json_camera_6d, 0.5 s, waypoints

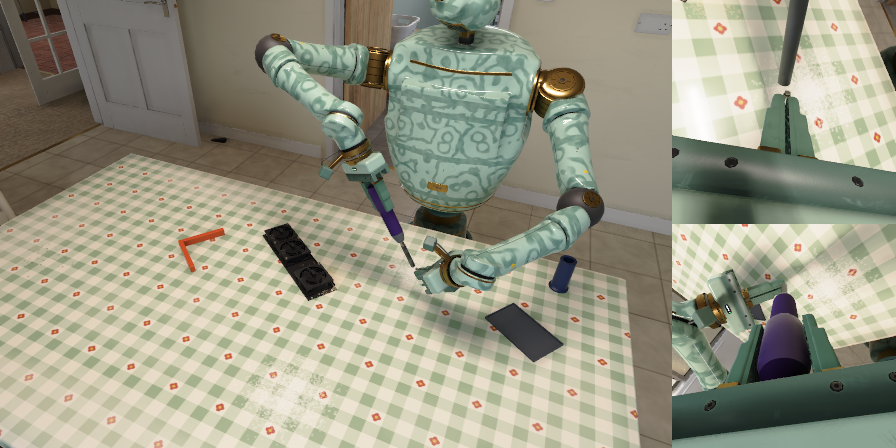R 106 -45 1050, 44 83 33, -47 -10 88, 37. L 206 119 1108, -37 13 92, 78 -50 39, 2. Base. Camera 821, 1 -81 -58
{"right": {"position": [0.106, -0.045, 1.050], "rotation": [-0.765, 0.545, -0.344, -0.467, -0.101, 0.879], "gripper": 0.037}, "left": {"position": [0.206, 0.119, 1.108], "rotation": [-0.507, -0.858, -0.082, 0.777, -0.495, 0.389], "gripper": 0.002}, "base": [0.000, 0.000, 0.000]}

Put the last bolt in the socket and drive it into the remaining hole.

{"right": {"position": [0.106, -0.046, 1.049], "rotation": [-0.764, 0.546, -0.344, -0.466, -0.098, 0.879], "gripper": 0.027}, "left": {"position": [0.199, 0.116, 1.106], "rotation": [-0.506, -0.859, -0.081, 0.777, -0.494, 0.390], "gripper": 0.000}, "base": [0.000, 0.000, 0.000]}
